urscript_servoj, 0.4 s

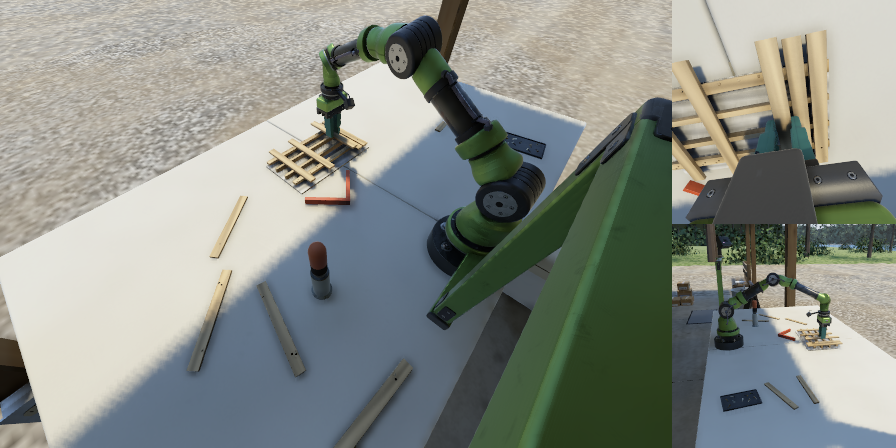R joints 3 54 -17 63 -7 77 -38, 544 -110 816, 0 -1 -100, -3 -100 1, 22. Camera 29 445 1297, 40 -44 -80, -74 -67 0
servoj([0.0480, 0.9353, -0.2883, 1.0954, -0.1304, 1.3516, -0.6714])
rq_move(197)

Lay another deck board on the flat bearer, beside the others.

servoj([0.0480, 0.9399, -0.2871, 1.1006, -0.1231, 1.3348, -0.6636])
rq_move(223)
